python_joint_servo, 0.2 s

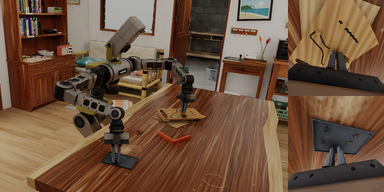R joints 69 89 -81 97 -111 71 -109, 390 -560 18, 18 -30 -94, 85 53 -1, 10. L joints 95 28 -102 81 -80 80 120, 509 118 54, -2 -7 -100, 93 -37 1, 6. Torso joints 284. Base. Camera 888 -1469 669, -37 88 -31, 91 41 6
right.servo_j([1.201, 1.562, -1.409, 1.701, -1.936, 1.238, -1.895])
right.gripper.move(0.010)
left.servo_j([1.665, 0.490, -1.772, 1.409, -1.400, 1.390, 2.089])
left.gripper.move(0.006)
torso.move(0.284)
base.move(0.000, 0.000, 0.000)

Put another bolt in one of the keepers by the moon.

right.servo_j([1.200, 1.559, -1.410, 1.699, -1.937, 1.238, -1.893])
left.servo_j([1.662, 0.495, -1.774, 1.407, -1.399, 1.390, 2.080])
left.gripper.move(0.000)
